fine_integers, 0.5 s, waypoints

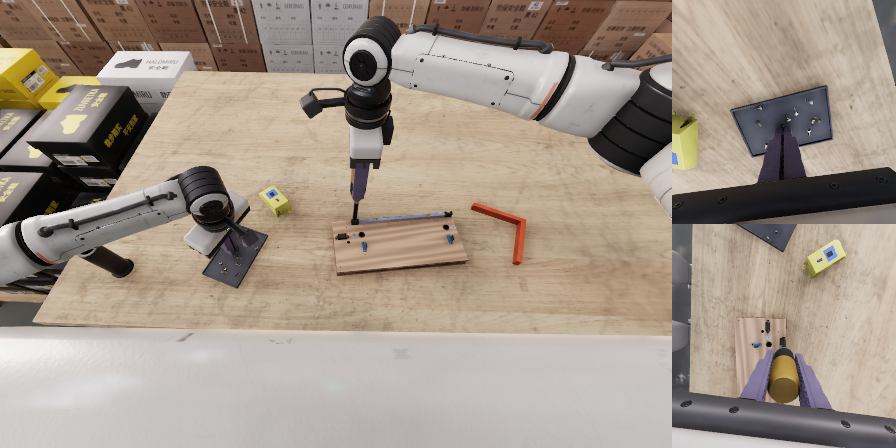R 494 -40 166, 0 0 -100, 100 0 0, 34. L 416 259 17, 9 19 -98, -90 44 0, 2. Base. Camera 138 1 595, 52 1 -86, 1 -100 0
49373,-4029,16566,22224,22175,21,3413,41645,25864,1724,-15632,25123,1657,221,0,0,0

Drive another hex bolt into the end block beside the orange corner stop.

49542,-3987,16556,22230,22179,-20,2425,41561,25852,1624,-15541,25174,1652,288,-7,-2,1
